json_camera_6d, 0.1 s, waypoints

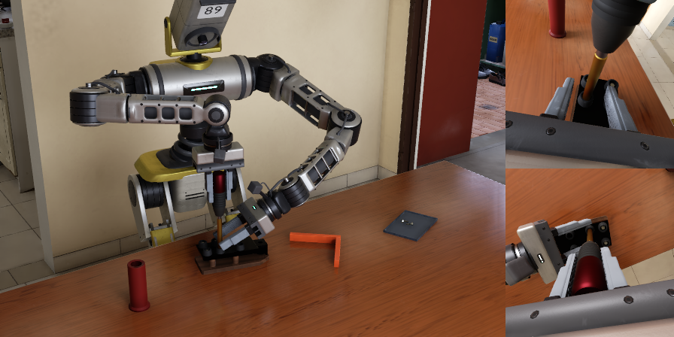R -79 63 1714, 0 92 39, -95 13 -29, 32. L -74 171 1764, -84 54 -7, -31 -36 88, 44. Base. Camera 916, 0 -92 -39
{"right": {"position": [-0.079, 0.063, 1.714], "rotation": [0.315, 0.369, -0.874, -0.949, 0.127, -0.289], "gripper": 0.032}, "left": {"position": [-0.074, 0.171, 1.764], "rotation": [-0.450, -0.758, -0.473, -0.313, -0.362, 0.878], "gripper": 0.044}, "base": [0.000, 0.000, 0.000]}

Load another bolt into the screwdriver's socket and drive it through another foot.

{"right": {"position": [-0.079, 0.066, 1.715], "rotation": [0.322, 0.362, -0.875, -0.947, 0.128, -0.296], "gripper": 0.022}, "left": {"position": [-0.074, 0.170, 1.764], "rotation": [-0.450, -0.757, -0.474, -0.313, -0.363, 0.878], "gripper": 0.044}, "base": [0.000, 0.000, 0.000]}
